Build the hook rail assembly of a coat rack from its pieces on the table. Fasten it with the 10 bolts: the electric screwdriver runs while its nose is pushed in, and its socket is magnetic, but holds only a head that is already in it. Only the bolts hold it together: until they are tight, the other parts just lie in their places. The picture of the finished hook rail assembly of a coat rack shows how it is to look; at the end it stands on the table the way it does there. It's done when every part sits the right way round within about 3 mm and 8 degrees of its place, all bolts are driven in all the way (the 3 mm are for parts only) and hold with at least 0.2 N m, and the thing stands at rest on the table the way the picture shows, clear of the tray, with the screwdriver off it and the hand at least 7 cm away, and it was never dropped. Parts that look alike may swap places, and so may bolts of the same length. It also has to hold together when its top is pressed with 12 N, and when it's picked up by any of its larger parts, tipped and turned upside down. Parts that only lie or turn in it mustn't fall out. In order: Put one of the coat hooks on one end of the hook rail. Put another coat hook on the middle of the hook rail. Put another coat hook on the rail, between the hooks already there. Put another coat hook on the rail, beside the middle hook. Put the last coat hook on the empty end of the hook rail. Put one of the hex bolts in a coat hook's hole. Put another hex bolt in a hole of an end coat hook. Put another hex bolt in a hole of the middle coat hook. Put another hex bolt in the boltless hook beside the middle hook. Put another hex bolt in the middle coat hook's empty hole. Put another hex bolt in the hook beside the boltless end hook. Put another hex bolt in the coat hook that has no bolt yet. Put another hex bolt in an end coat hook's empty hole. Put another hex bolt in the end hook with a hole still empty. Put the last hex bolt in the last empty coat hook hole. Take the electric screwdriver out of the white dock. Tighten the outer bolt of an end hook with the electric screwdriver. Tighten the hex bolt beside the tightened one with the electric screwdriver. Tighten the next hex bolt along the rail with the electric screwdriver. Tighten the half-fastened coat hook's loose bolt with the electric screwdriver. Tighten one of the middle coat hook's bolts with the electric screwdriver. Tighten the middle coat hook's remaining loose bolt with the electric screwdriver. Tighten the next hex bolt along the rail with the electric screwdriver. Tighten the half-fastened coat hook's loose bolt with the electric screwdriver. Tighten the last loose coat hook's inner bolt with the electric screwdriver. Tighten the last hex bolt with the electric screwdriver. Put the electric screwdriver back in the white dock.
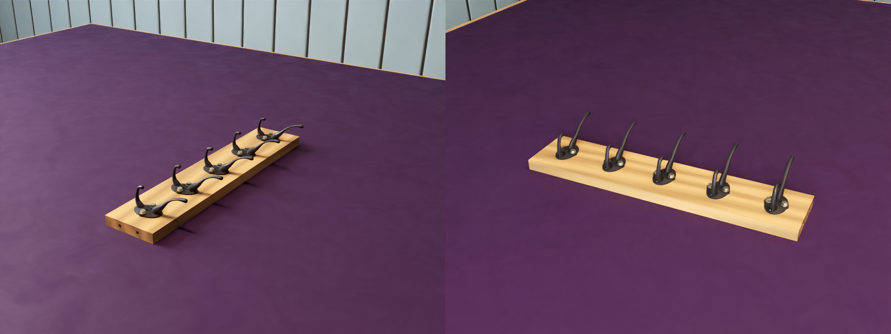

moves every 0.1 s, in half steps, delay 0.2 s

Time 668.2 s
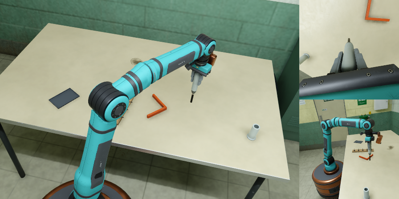C545 R572745524500600500422500563030

R623486435499510498500
R625484436499508498500
R625484436500508500500
R626486436501508499500
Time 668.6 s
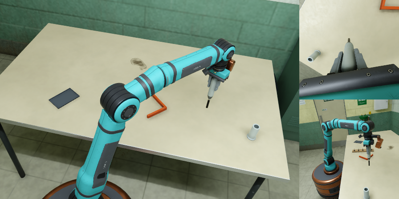C545 R592744514501600499426501567030

R627488436500508500500
R626488435499508499500
R625488433499508499500
R624488432499508499500
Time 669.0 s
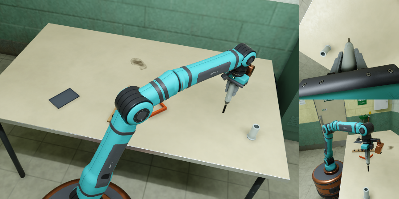C545 R613742504501600500428500570030

R624486433500508497500
R616486439500508500500
R606486445500508500500
R588488453500506500500
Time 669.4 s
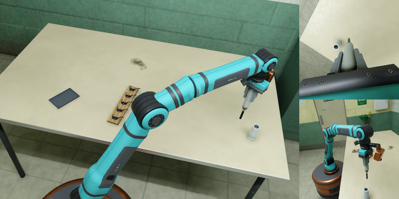C545 R633740493501600500432501573030

R571490462
R548492473
R530492484498502499500
R513494491
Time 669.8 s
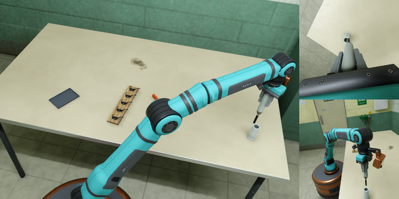C545 R647739486501600500434501575030

hold
R500496497
hold
hold
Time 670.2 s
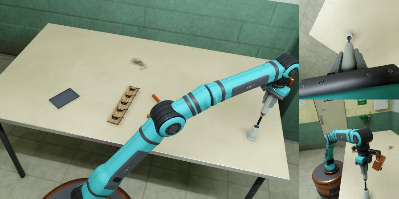C545 R650739485501600499435501576030

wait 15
R497502500
R496510502
R496524502501500498500
R497536500
R496552499
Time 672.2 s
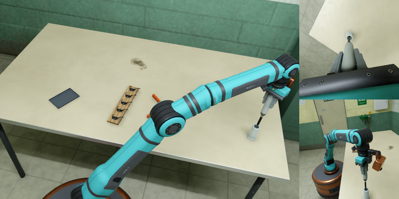C545 R650740485501600499435501576030

R494566498
R493570499
R493568499
R496558499
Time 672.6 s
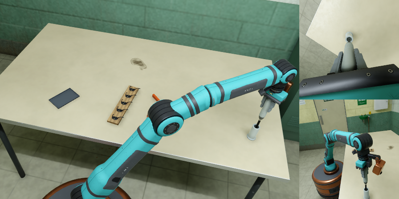C545 R650748485501600499435501576030

R498548499
R498536499
R497526500
R497518500
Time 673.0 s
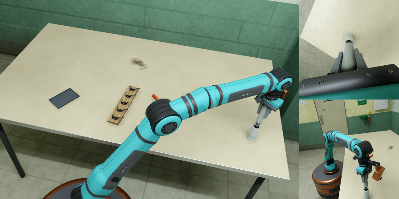C545 R650759485502600500435501576030

R497514500
R497510500
R497508500
R497504500
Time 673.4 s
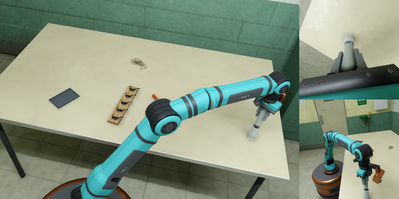C545 R650763485502600500435501576030

R497502500
hold
R497498500
hold
